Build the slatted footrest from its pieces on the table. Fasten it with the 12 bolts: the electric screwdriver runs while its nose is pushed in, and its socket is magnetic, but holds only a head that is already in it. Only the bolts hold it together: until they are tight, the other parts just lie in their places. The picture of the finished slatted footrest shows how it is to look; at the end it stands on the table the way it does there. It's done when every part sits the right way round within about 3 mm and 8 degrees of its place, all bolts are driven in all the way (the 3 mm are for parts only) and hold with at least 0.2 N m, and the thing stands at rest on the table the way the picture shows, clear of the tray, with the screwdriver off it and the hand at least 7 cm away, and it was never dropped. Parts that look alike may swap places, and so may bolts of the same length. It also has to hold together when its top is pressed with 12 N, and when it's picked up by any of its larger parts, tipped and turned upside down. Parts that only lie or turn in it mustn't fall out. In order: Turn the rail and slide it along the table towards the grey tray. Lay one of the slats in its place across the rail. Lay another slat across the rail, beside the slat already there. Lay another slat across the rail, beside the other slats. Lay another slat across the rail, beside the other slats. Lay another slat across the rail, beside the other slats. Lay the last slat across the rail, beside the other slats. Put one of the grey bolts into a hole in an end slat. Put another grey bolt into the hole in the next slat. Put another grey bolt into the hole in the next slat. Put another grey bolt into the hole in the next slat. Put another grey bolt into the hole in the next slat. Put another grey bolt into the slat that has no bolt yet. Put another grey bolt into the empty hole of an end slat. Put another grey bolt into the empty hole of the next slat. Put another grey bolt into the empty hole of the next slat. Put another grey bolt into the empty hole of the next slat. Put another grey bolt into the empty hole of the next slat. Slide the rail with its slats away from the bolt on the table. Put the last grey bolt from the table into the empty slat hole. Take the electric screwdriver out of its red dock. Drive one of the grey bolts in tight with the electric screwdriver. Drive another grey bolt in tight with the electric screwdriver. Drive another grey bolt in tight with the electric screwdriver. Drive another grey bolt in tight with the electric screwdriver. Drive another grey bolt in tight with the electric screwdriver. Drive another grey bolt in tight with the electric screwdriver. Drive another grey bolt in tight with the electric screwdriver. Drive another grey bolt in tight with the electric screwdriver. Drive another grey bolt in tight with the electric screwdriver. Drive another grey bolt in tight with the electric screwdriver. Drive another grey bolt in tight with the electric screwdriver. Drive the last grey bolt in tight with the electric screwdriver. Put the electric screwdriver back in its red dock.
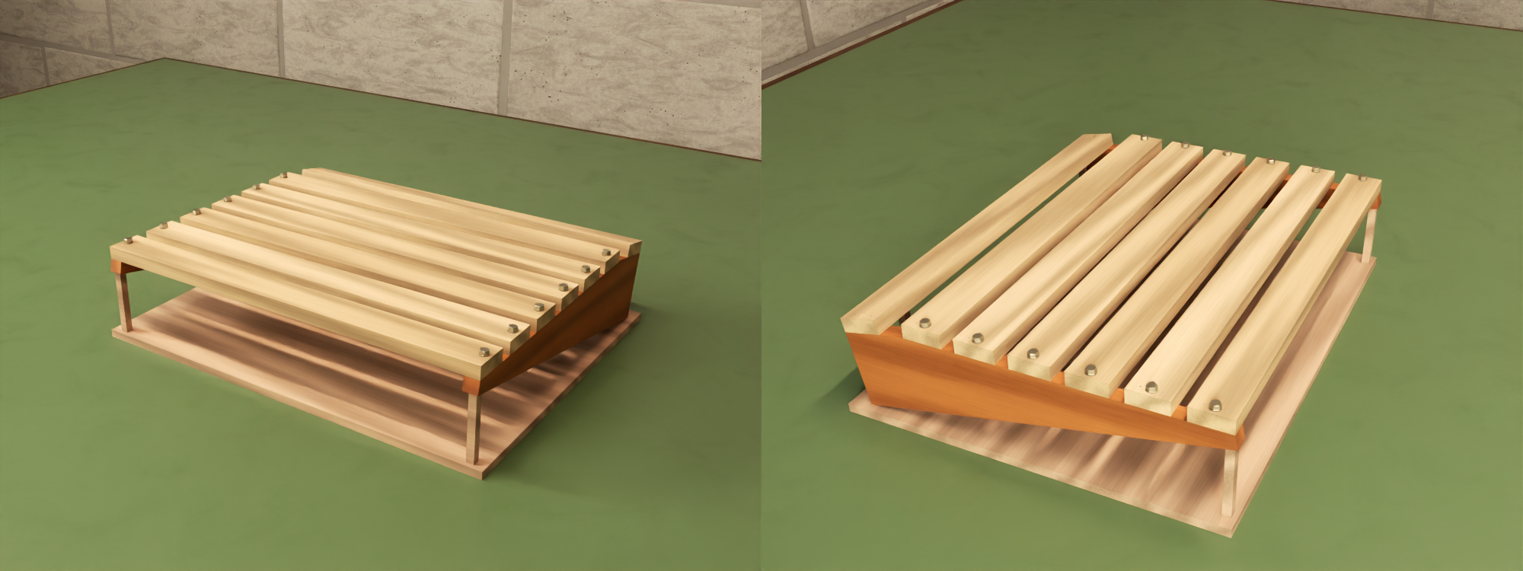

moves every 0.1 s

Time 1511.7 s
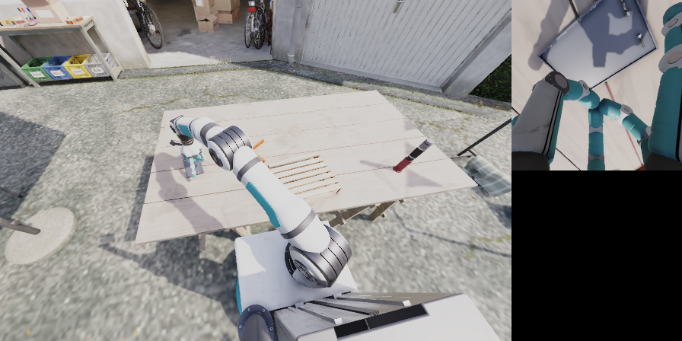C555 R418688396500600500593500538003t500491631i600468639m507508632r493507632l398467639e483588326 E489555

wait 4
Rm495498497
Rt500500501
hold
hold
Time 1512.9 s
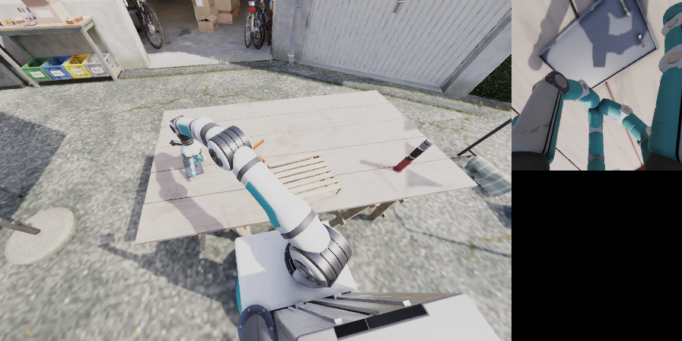C555 R418689396500600500593500538004t500491631i600468639m507508632r493507632l398467639e483588326 E489555

R499500503497500507500
R497500506494500513500t500502499m498498499r502499499
R495500508493500517500
R495501510493500518500r502499498
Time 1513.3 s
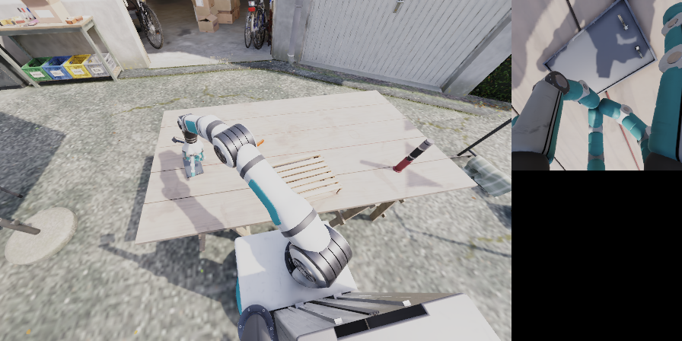C555 R416689398487599494592514537003t500492631i600468639m507508632r493507632l398467639e486589330 E489555

R496503509493500517500m497498498r503498498
R498506506495500513500
R500509503497500507500
R501511500499500503500
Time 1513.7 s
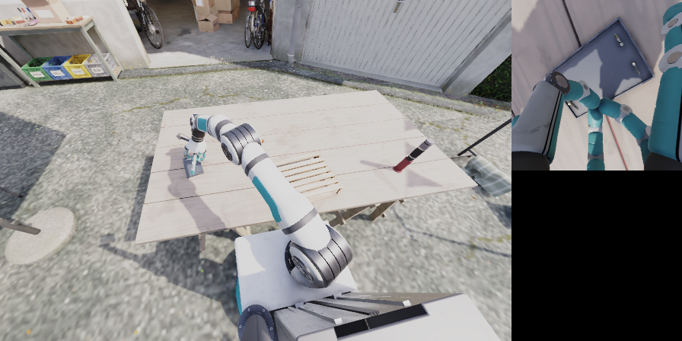C555 R413692401467593485586536535002t500492631i600468639m507507632r493506632l398467638e489593334 E489555

R501512499
R501512499
R501512499r504499498
R502510500
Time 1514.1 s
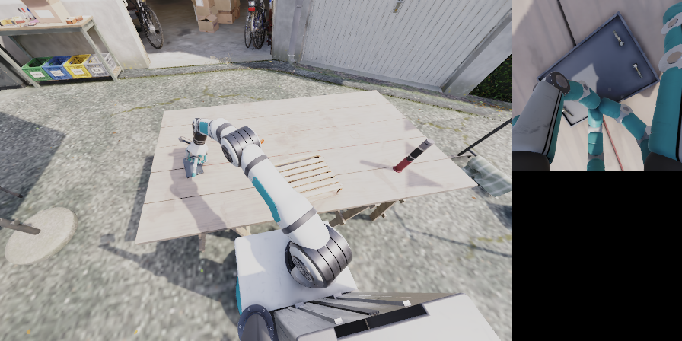C555 R413697401466593485586537535002t500492631i600468639m507507632r493506632l398467638e489596335 E489555

R502510499m496499498
R502507499
R501504499
R501501499
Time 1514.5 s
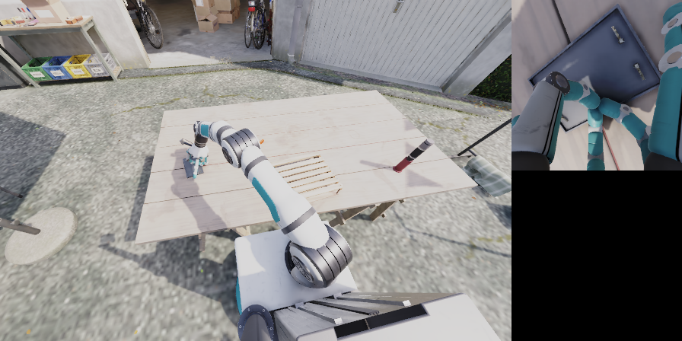C555 R413701401466593485586537535002t500492631i600468639m507507632r493506632l398467638e489598335 E489555

R501500499
Rt500501500
hold
hold
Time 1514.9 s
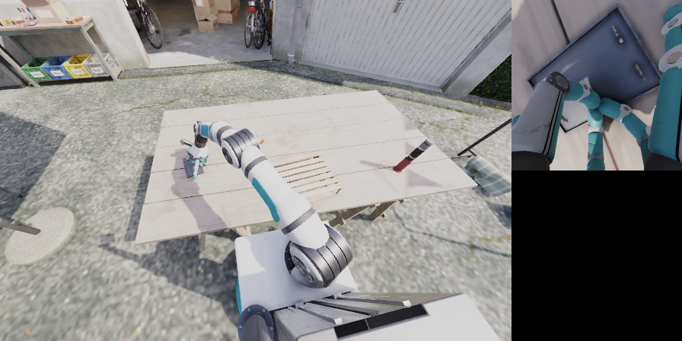C555 R413702401466593485586537535002t500492631i600468639m507507632r493506632l398467638e489598335 E489555

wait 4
Rr505500497
hold
hold
hold
R501499499i499500500r505500498
R501501499i499500501l497499498
R501503499i498501501l498499498
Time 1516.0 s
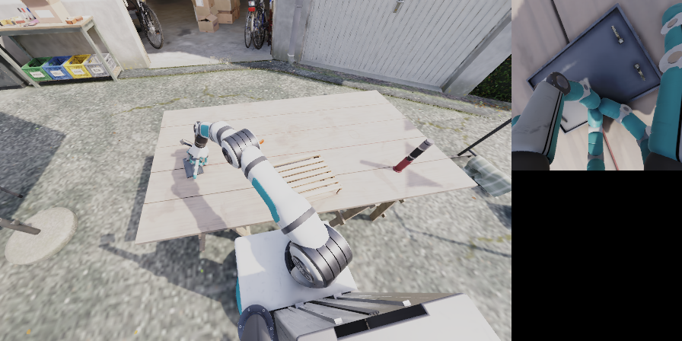C555 R413702401466593486586537535002t500492631i600468640m507507632r493507632l397467638e489599335 E489555

R501504499i497501502m496499498l499499499
R501504499
R503504500i497501502m496500498l503501502
R505504501499500501500
